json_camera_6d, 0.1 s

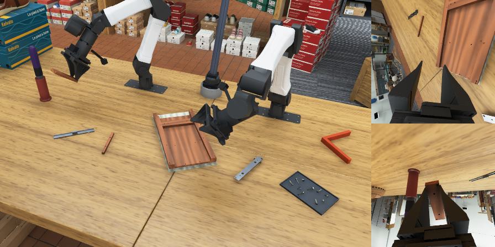R -460 -197 1301, -53 85 7, 77 51 -38, 28. L 39 -1 991, -80 43 42, 60 60 53, 45. Camera 725, 3 -81 -59
{"right": {"position": [-0.460, -0.197, 1.301], "rotation": [0.357, 0.151, 0.922, 0.772, 0.509, -0.382], "gripper": 0.028}, "left": {"position": [0.039, -0.001, 0.991], "rotation": [0.026, -0.681, 0.732, 0.601, 0.596, 0.533], "gripper": 0.045}}

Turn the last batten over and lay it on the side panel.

{"right": {"position": [-0.453, -0.174, 1.263], "rotation": [0.149, 0.218, 0.964, 0.842, 0.483, -0.240], "gripper": 0.018}, "left": {"position": [-0.002, -0.025, 0.998], "rotation": [0.103, -0.788, 0.607, 0.518, 0.564, 0.643], "gripper": 0.045}}
